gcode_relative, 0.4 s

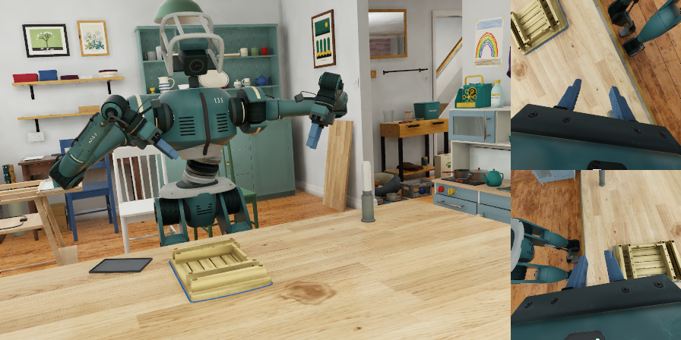R 375 -171 293, 0 70 -71, 99 8 8, 32. L 401 278 277, 0 -39 -92, -76 60 -26, 52. Base. Camera 1703 -423 447, -92 35 -16, 37 93 -8

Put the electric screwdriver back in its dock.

T2 G91 G1 X-20.1 Y-79.9 Z8.4 A-13.1 B0.3 C0.2 S52.1
